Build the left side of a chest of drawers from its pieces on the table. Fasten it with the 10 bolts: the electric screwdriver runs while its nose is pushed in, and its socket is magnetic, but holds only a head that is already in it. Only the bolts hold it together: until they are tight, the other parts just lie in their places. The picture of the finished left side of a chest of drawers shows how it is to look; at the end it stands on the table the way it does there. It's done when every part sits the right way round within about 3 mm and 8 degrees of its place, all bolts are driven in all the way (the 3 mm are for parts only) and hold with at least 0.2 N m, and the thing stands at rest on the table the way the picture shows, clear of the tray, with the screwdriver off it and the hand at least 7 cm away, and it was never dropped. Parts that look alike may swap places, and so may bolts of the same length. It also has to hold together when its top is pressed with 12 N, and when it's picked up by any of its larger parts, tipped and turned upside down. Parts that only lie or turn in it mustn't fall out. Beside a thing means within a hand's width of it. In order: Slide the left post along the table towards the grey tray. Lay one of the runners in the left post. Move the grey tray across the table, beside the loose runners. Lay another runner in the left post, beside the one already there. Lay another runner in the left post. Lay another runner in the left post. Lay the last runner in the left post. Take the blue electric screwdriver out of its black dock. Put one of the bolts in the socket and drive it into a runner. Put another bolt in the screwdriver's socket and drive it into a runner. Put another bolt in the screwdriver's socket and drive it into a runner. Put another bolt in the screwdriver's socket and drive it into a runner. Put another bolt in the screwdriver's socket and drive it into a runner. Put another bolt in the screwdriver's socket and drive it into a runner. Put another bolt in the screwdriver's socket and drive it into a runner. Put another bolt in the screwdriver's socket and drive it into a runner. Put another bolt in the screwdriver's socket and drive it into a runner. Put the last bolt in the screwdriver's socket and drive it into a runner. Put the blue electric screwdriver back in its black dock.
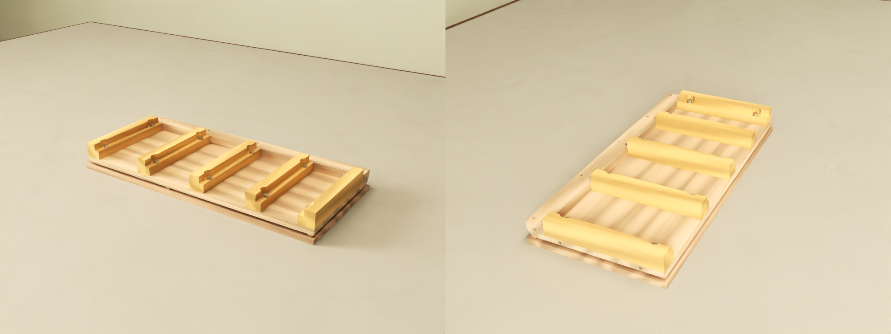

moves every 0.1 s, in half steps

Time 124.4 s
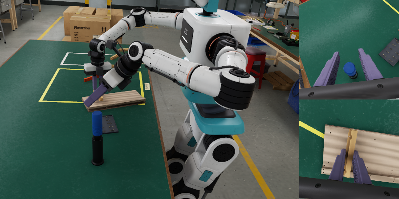C527 R446669583501600500591500542018e492577636 L456618469439576522535500594048e555569405

R500508498
R498514496
R498516496
R500514498
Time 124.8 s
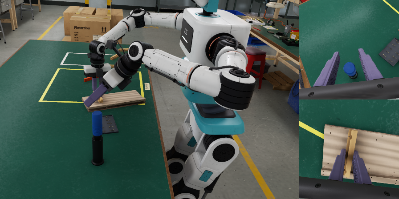C527 R446672582501600500591499542018e492578635 L456618469439576522535500594048e555569405

R500510498
R500508498
R502508500
R502506500
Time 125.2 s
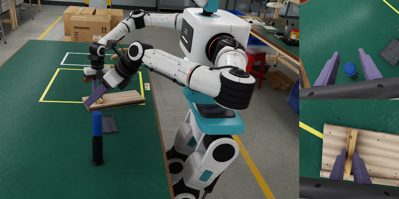C527 R446674582501600500591500542018e492579634 L456618469439576522535500594048e555569405

R500506500
R500506498
R500506498
R500506500
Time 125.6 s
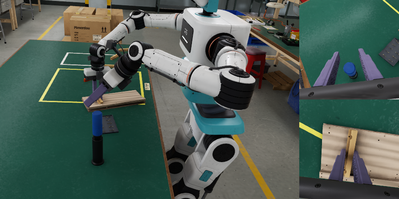C527 R446675582501600500591499542018e491580634 L456618469439576522535500594048e555569405

R500506500
R500506498
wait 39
R500506498500500500516
hold
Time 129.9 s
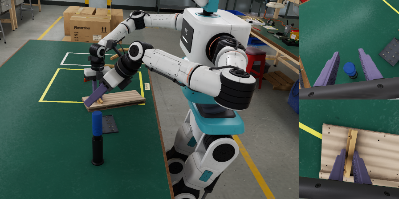C527 R446675582501600500591499542018e491580634 L456618469439576522535500594048e555569405

hold
hold
hold
R498494500
R498482500
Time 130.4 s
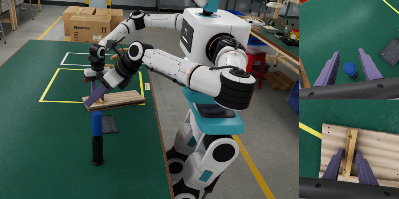C527 R446675582501600500591499542034e491580634 L456618469439576522535500594048e555569405

R500466498
R502454494500500498526
R508454471500502500500
R519462439500504500540 L500500500
